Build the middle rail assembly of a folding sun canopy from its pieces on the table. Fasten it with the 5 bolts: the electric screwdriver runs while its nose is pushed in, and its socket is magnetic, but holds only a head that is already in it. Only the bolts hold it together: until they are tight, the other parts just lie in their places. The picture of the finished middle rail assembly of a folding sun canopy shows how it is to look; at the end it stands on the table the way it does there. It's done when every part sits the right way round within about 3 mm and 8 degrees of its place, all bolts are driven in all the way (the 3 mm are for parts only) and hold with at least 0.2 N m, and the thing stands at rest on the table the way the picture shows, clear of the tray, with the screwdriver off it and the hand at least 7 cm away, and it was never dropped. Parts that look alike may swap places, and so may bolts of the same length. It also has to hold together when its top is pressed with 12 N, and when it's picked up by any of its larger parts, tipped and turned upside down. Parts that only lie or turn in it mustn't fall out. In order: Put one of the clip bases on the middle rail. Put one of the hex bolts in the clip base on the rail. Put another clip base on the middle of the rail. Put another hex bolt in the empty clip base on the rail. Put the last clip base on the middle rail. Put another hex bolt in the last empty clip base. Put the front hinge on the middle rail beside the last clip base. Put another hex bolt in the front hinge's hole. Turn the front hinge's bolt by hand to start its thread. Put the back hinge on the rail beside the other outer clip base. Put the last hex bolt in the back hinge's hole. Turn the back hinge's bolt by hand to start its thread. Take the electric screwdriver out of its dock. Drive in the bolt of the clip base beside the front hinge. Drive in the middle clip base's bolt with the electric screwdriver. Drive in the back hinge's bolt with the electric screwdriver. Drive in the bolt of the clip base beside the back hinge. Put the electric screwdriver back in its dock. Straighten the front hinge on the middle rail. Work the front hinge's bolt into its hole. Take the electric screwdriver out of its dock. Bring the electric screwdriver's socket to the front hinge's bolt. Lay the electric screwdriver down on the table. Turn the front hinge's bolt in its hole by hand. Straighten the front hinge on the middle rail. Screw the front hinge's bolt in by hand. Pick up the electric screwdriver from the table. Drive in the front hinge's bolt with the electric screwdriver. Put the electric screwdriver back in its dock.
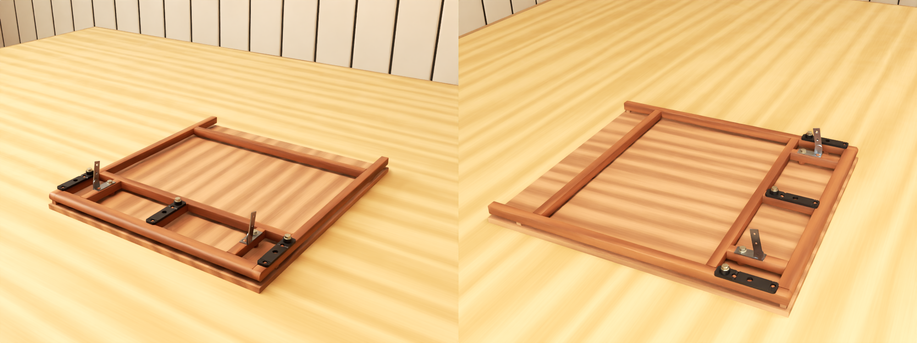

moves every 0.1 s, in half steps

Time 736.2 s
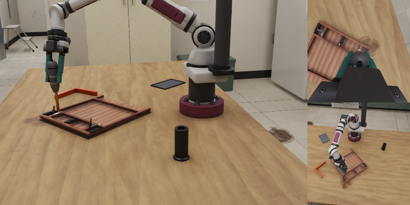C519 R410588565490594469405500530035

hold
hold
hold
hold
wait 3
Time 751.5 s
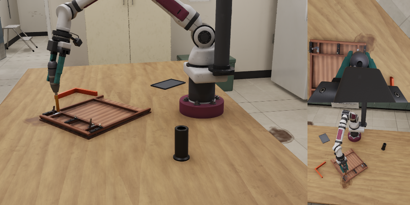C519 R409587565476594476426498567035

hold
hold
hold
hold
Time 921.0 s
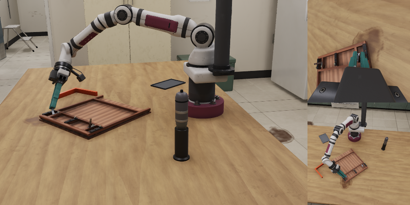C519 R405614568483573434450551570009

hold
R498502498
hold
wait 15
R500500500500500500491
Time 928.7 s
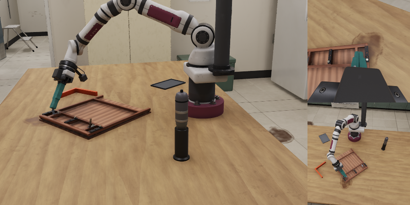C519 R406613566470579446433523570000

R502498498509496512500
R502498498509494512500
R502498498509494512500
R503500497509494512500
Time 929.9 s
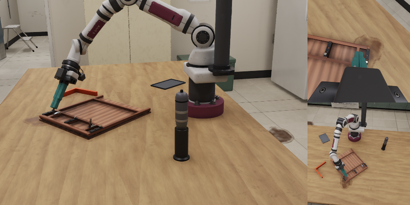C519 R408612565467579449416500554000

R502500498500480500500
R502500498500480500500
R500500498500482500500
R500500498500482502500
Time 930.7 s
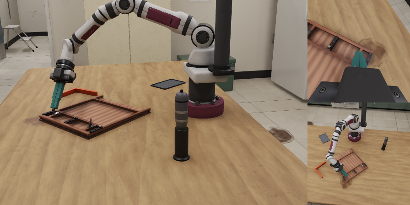C519 R408612564482579442405500530000

R502500500500484500500
R502500500500484500500
R502500500500486500500
R500500498500490502500
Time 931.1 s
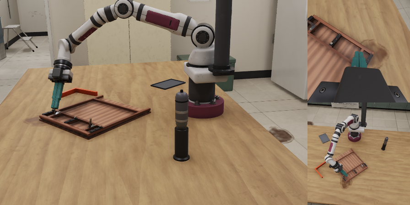C519 R409612564488579440402500519000

R500500500500494502500
hold
R500500500500498500500
hold
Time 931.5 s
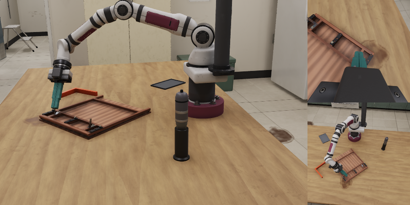C519 R409612564490579440401499516000

hold
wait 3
R500502500
hold
R500502500
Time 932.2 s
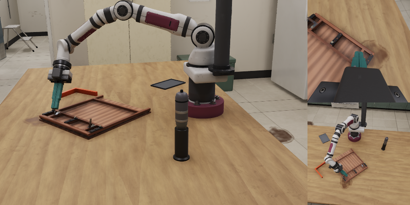C519 R409613564490579440401499516000

hold
R500502498
hold
R500502500
R498502500
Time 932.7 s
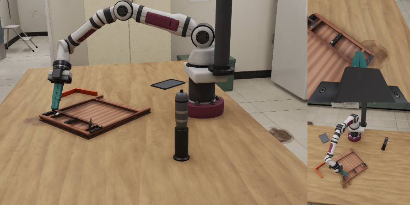C519 R409613564490579440401499515000

hold
R500502500
hold
R500504500
hold
R500500500
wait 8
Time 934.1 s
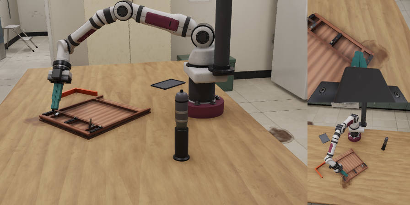C519 R408613563490579440401499516000

hold
hold
hold
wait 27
R500500500500500500514
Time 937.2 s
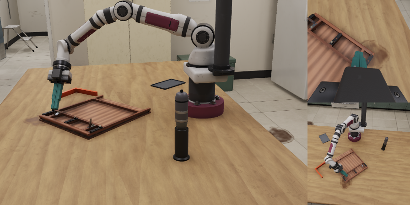C519 R408613563490579440401499516000

R500500500500500500511
hold
hold
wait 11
R500498502
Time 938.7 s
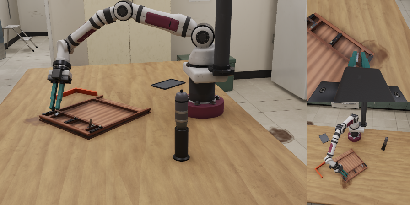C519 R408613563490579440401499516011

R502496502
R501494504
R501492506
R502488509
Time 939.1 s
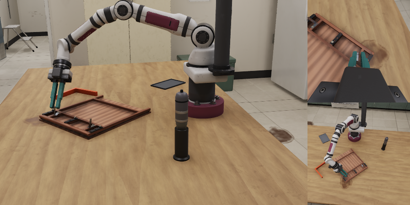C519 R409612564490579440401499516011

R502486509
R502484509
R502484509
R502484509
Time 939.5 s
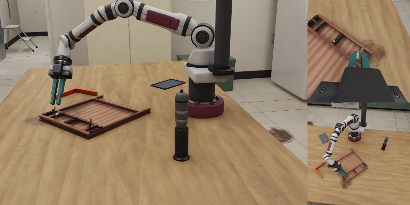C519 R409608566490579440401499516011

R500486508
R501492504
R500496502
hold
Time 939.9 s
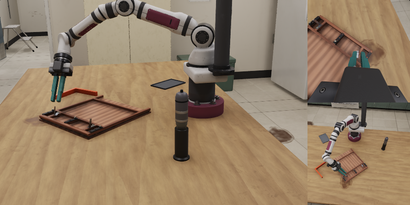C519 R409606567490579440401499516011

R500500500
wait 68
R500498500
R500496500500502498500
R502494500504510491500
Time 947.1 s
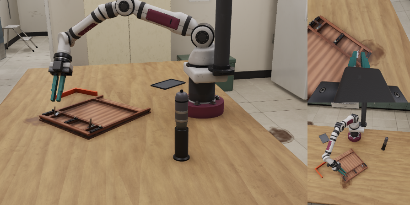C519 R409606567490579440401500516011

R502494500507520485505
R502498502514532476500
R505502503519544470500
R505504503524554467500
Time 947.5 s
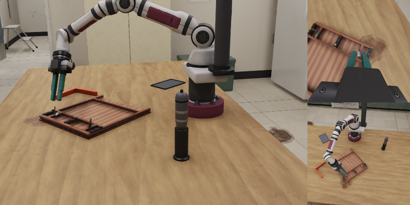C519 R410606568491586449408512538016

R507506504526560465500
R505508503526564467500
R505510503527564471500
R503514503524558477500
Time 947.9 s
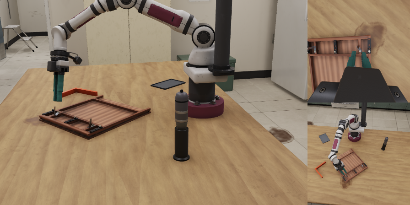C519 R411607568493595470438520576016

R504520501520550482500
R502524498515538487500
R500526498510524492500
R500522498505512497500
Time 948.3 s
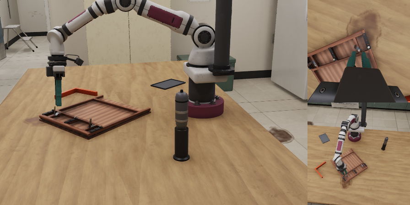C519 R411612568496598482463515592016

R500516498502504498500
hold
hold
R500500500
hold
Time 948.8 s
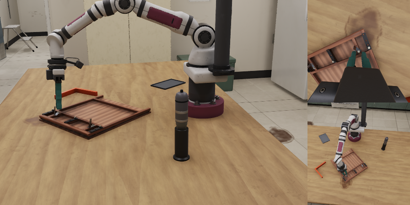C519 R412614568497599484465514593016

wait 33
R500500500500500500497
R500502500
R500504500
R500508498
R500510498
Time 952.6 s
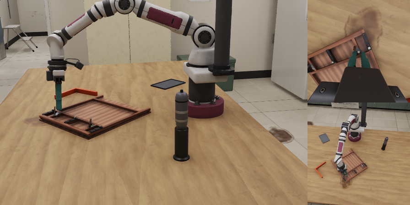C519 R412615568497599484465514593013

R500510500
R500508500
R500506498
R500504498
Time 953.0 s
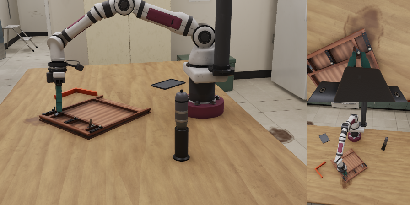C519 R412616567497599484465514593013

hold
R500502500
hold
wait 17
R500500500500500500497
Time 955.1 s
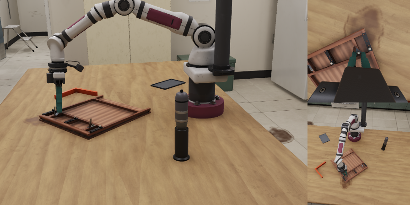C519 R412617567497599484465514593013

R500500500500500500496
hold
R500500500500500500497
hold
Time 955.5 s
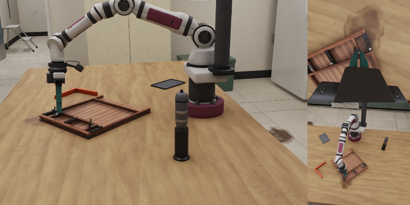C519 R412617567497599484465514593006

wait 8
R500502500
R500504500
hold
R500506500500482502500
R498504500502448509500
R498504502503422513500
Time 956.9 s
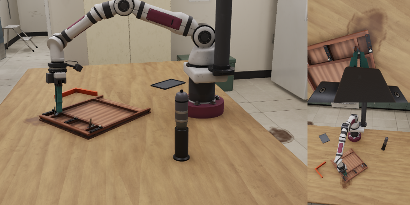C519 R411617568497599483444512582006

R498504502503412515500
R498504502502410517500
R498504502502410517500
R498504502505410515500
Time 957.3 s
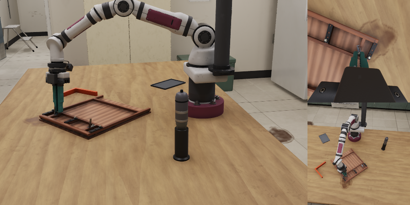C519 R411617568497598483405503533006

R498504500505412515500
R498504500503430513500
R500504500501462506500
hold
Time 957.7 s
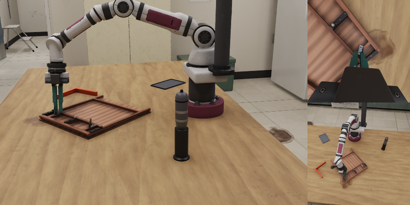C519 R410617568497599483400496493006

hold
hold
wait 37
R500502500500500500507
hold
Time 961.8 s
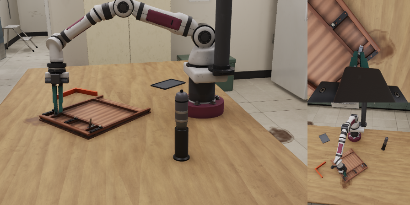C519 R410617568497598483400496493006

hold
hold
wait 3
R500498500
R500496500500512498500
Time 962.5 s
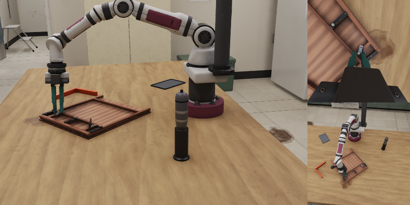C519 R410617568497599483400496494013

R502496500500546492500
R502498500499574487500
R502500498497586485500
R502500498497588485500
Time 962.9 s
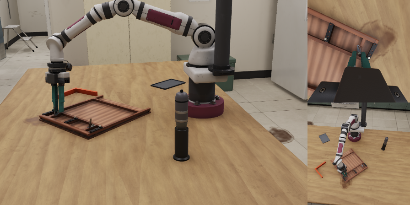C519 R411617568497599483410504544013

R504500499497588485500
R502498498497588485500
R500498498497588485500
R500500498497576485500
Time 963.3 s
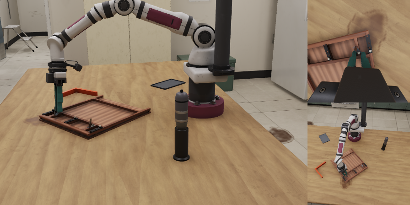C519 R411617568496599484454513588013

R502500498498542491500
R500500500
hold
hold
R500500500500500500500
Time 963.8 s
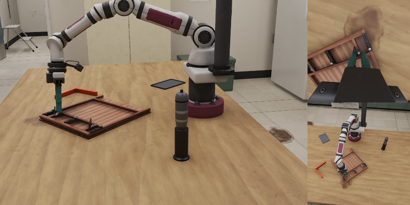C519 R411617567497599483465514593013

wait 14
R500500500500500500497
R500500500500500500496
R500500500500500500508
R500500500500500500497
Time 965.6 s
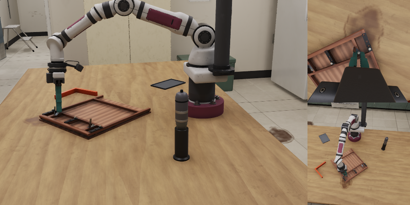C519 R411617567497599483465514593008

hold
hold
R500500500500500500508
R500502500500500500497
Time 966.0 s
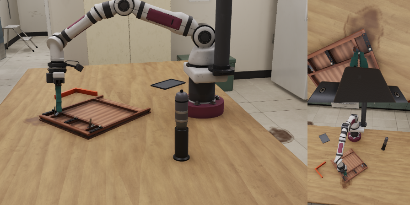C519 R411617567497599484465514593007

hold
R500500500500500500497
hold
hold
hold
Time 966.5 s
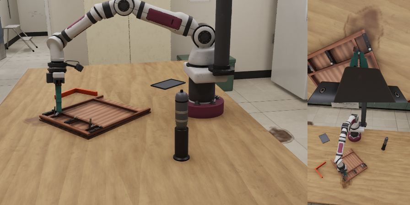C519 R411617567497599483465514593005

R502502500500500500508
hold
hold
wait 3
R500500500500500498490
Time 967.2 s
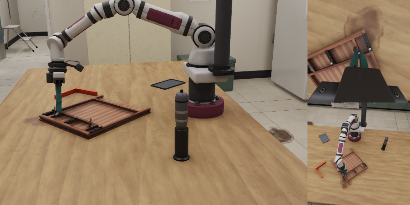C519 R411617567496599483465514593005

hold
hold
hold
hold
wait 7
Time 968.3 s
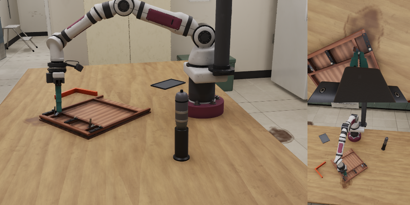C519 R411617567497599483465515592005

hold
R500502500500492502500
R500502500501476504500
R500504500501464506500
R500504500503460507500
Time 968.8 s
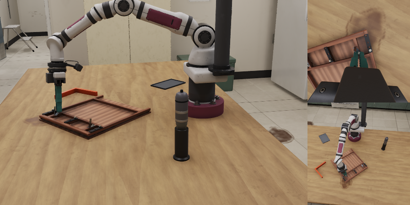C519 R411617568497599483452513587005

R500502500503460507500
R502502500503460507500
R502502500501460506500
R502504502501460506500
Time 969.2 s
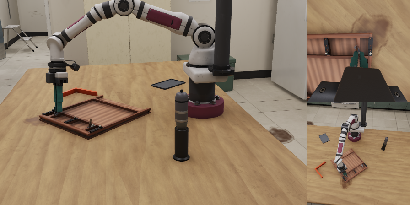C519 R411617568496599483429509570005

R500504502503460507500
R500504502503460507500
R500502502503460507500
R502502502503460507500
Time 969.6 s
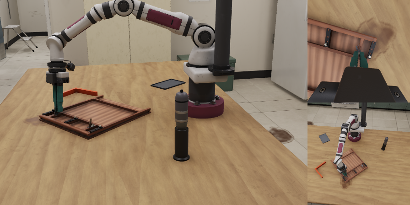C519 R411617568497598483412505547005

R501502504503460507500
R499504504503462507500
R500504502503462507500
R500502502503462507500
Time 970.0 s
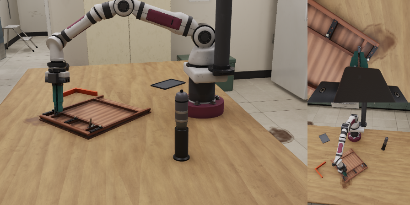C519 R411617568496598483402500520005

R499502504503462507500
R499502504503460507500
R500502502501470504500
R500502502502486502500
